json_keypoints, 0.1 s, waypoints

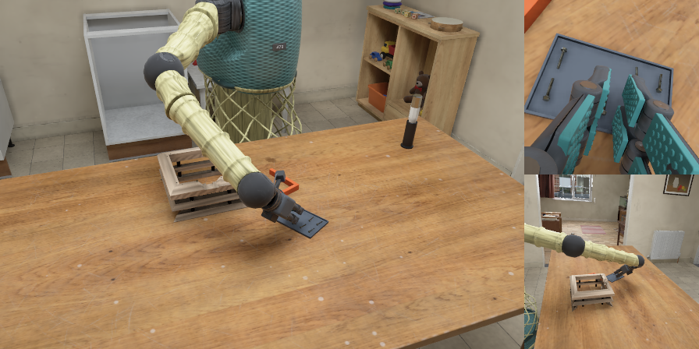R 864 -318 49, -28 65 -71, 92 39 0, 15. Base. Camera 1705 -862 816, -74 39 -54, 46 89 1
{"arm": {"points": [897.2, -395.8, 133.9, 848.0, -324.4, 49.2, 879.9, -310.9, 49.1]}, "base": [0.0, 0.0, 0.000]}

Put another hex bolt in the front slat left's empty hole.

{"arm": {"points": [896.8, -395.4, 134.4, 846.6, -324.9, 49.2, 881.4, -310.4, 49.0]}, "base": [0.0, 0.1, -0.001]}
